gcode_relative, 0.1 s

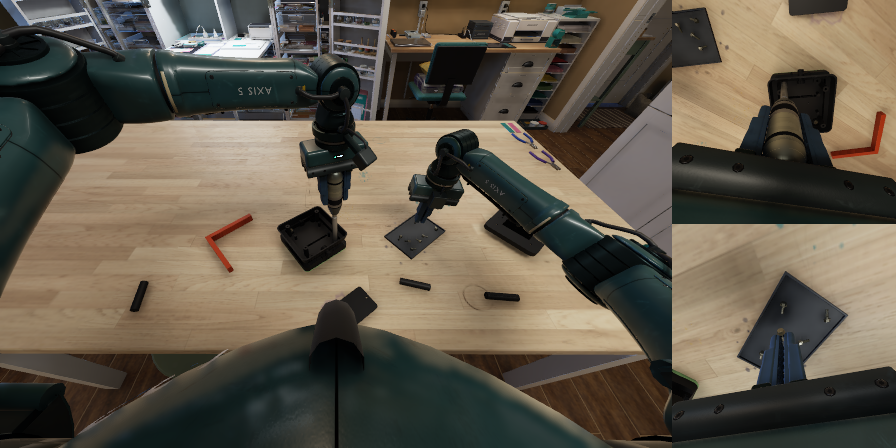R 543 -225 814, 2 7 -100, -10 -99 -7, 3. L 478 4 947, 0 0 -100, -34 94 0, 33. Base. Head 0 48. Camera 108 0 1272, 67 0 -74, 0 -100 0

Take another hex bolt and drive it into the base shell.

T1 G91 G1 X-8.7 Y15.4 Z4.0 A4.7 B-2.2 C5.9 S5.8
T2 G91 G1 X0.0 Y0.0 Z0.0 A0.0 B0.0 C0.0 S0.0
